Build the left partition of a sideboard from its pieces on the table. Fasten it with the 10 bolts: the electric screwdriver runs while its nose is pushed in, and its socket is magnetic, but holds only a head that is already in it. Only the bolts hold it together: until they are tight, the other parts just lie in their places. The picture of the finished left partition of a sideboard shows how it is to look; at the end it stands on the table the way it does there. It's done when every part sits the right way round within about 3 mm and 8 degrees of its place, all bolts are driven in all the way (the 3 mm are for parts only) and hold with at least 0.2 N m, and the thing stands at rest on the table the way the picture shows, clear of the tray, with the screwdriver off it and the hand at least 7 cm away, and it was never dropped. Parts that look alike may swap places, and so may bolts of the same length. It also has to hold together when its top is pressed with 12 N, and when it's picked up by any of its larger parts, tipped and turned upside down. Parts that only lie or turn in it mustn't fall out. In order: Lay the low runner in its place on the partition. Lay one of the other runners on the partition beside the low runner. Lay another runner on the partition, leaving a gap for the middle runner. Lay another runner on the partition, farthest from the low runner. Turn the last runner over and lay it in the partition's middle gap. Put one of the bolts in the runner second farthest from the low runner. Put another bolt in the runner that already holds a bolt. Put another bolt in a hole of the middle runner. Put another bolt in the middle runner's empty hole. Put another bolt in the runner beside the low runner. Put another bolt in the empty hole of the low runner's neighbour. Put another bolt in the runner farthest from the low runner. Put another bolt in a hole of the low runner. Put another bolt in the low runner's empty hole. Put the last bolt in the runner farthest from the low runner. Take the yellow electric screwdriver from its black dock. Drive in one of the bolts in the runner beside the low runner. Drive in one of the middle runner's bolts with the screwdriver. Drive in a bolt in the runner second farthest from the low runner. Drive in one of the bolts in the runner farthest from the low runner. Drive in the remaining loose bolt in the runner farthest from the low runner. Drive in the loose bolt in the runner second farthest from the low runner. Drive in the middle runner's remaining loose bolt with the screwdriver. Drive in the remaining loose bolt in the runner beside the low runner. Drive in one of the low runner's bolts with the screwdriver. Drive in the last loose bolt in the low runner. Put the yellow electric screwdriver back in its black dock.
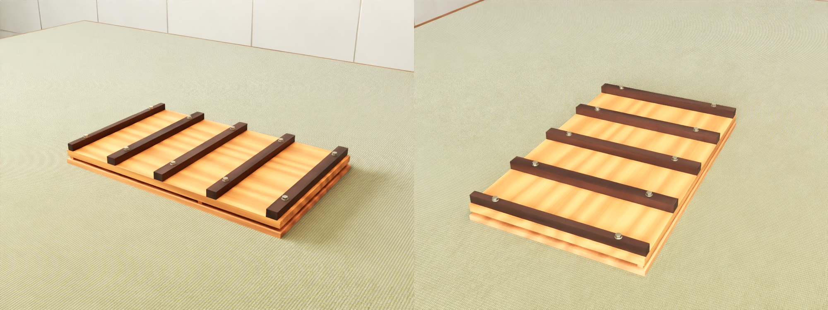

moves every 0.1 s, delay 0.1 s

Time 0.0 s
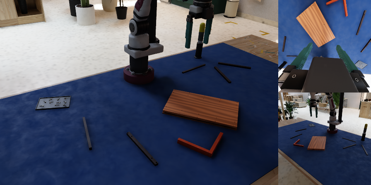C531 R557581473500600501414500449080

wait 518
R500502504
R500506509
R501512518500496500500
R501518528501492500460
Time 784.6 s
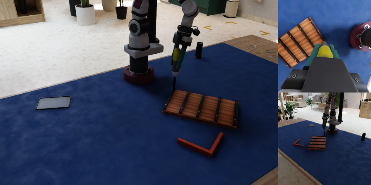C531 R543619507481598489450500586033

R499502500500499500500
R499500500500496500500
R500489500
R500474500
R500475500
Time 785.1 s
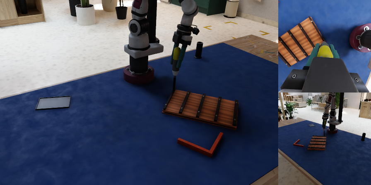C531 R543617507482598489447500585033

hold
hold
hold
R500499500500499500500
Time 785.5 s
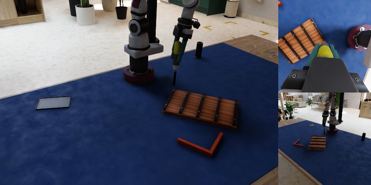C531 R543611507482598489447500585033

hold
hold
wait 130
R500498500
R500493500
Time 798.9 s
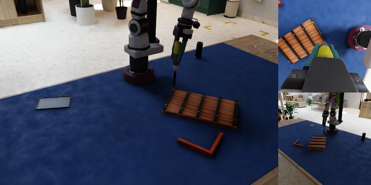C531 R543611507482598489446500584033

R503486501
R511478503
R522473506
R534478509500501500500
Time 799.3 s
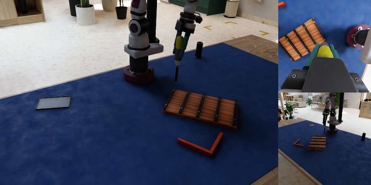C531 R546604508482598488446500584033

R543486512
R547491515
R547494518
R546495522
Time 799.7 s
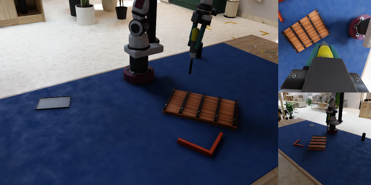C531 R565598514481597488447500585033

R544495526
R540495530
R537496534501501499500
R534496538
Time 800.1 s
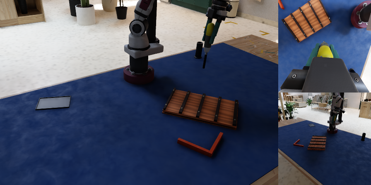C531 R583596526481597488447500585033

R532496540
R529496542
R525496544501501499500
R521497546
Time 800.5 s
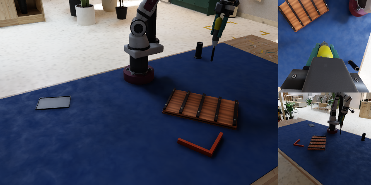C531 R596594544481597489447500585033

R519497548
R516496550
R512496551
R508497551501501499500
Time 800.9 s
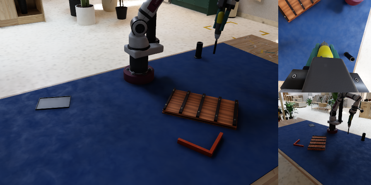C531 R603592565481598489448500585033

R505497551
R502496551
R499495551
R495495551501501500500
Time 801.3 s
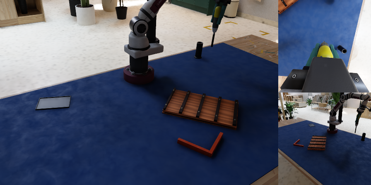C531 R605591587482598489448500586033

R493496550
R491496550
R490497549
R490499546
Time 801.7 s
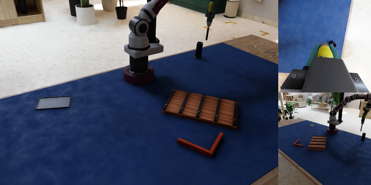C531 R601589609482598489449500586033

R491504540
R494512529
R497519517
R499523507
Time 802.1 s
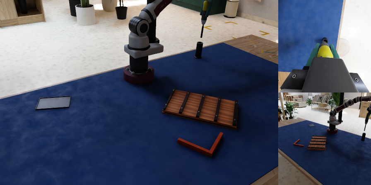C531 R598592624481598489449500586033

R500525503
R500526501
R500526500
R500526499
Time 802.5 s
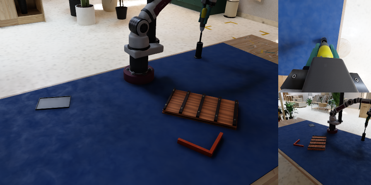C531 R598604625481598490449499586033

R500525499
R500524500
R500522500
R501518500
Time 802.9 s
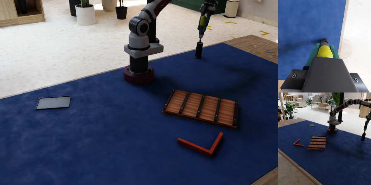C531 R598615625481598490449499586033

R500513500
R500507500
R500503500
hold
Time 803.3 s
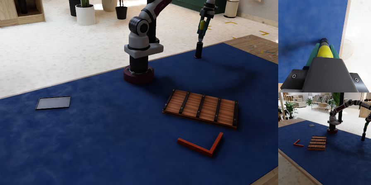C531 R598620625481598490449499586033

hold
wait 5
R501501500
R501504501
R500504501
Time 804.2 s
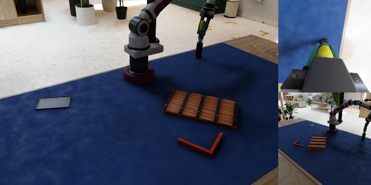C531 R598621625481598490449499586033

R500503500
R500503500
R500502500
R500501500
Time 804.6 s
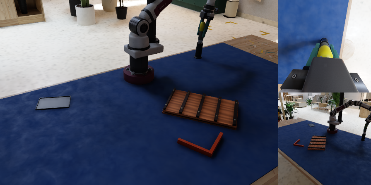C531 R598623625481598490449499586033

R500501500
hold
R500500499
hold
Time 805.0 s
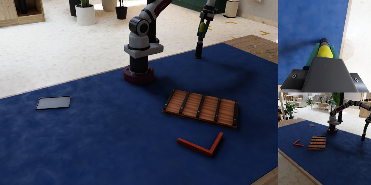C531 R598624625481598490449499586033

hold
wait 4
R500500499499500500525
hold
hold
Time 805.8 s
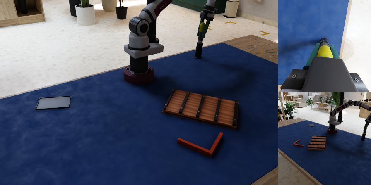C531 R598624625481598490449499586037

hold
hold
hold
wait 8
R500497500
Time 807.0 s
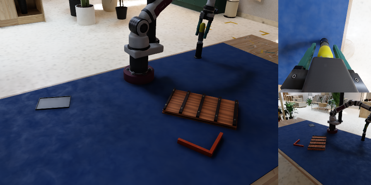C531 R598624625481598490449499586058

R500492500
R500483500
R500473500
R500465500
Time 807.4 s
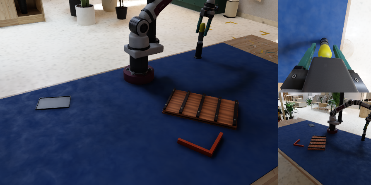C531 R598618625481598490449499586058

R499462500
R499466501
R499474501
R500483500
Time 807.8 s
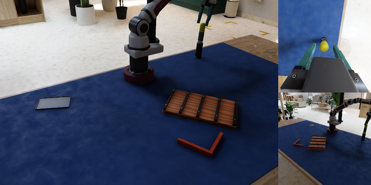C531 R598603625482598490449499586058

R500490499
hold
R500499500
hold
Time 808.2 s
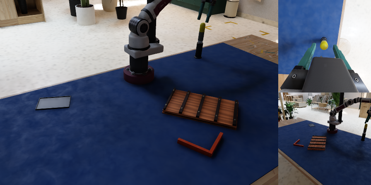C531 R598599625481598490449499586058

hold
hold
hold
hold
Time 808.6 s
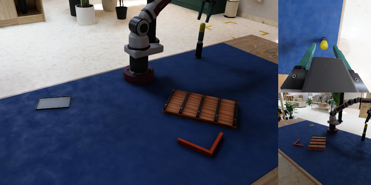C531 R598599625481598490449499586058

hold
hold
hold
hold
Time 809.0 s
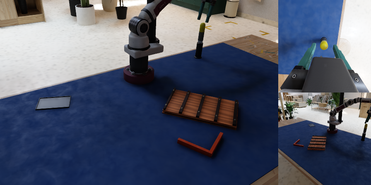C531 R598599625481598490449499586058

done
